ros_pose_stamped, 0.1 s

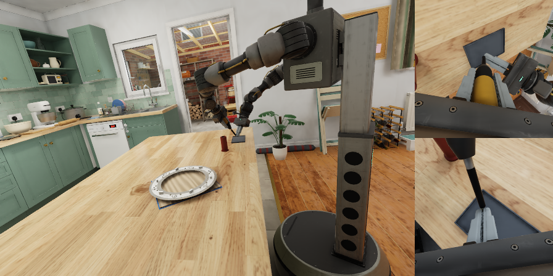R 559 -78 44, 11 59 -80, 98 -18 0, 2. L 576 5 142, -10 -56 -82, 3 -83 56, 30. Base. Camera -186 1061 440, 65 -71 -28, -76 -63 -15
right_pose: {position: {x: 0.5592, y: -0.0780, z: 0.0440}, orientation: {x: -0.729, y: -0.606, z: -0.246, w: 0.203}}
right_gripper: {position: 0.0017}
left_pose: {position: {x: 0.5762, y: 0.0046, z: 0.1421}, orientation: {x: 0.954, y: 0.001, z: -0.053, w: 0.296}}
left_gripper: {position: 0.0302}
base: {forward: 0.0000, left: 0.0000, turn_left: 0.000}

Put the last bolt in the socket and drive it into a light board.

right_pose: {position: {x: 0.5597, y: -0.0749, z: 0.0472}, orientation: {x: -0.725, y: -0.607, z: -0.249, w: 0.209}}
right_gripper: {position: 0.0000}
left_pose: {position: {x: 0.5748, y: 0.0018, z: 0.1379}, orientation: {x: 0.954, y: 0.001, z: -0.051, w: 0.296}}
left_gripper: {position: 0.0013}
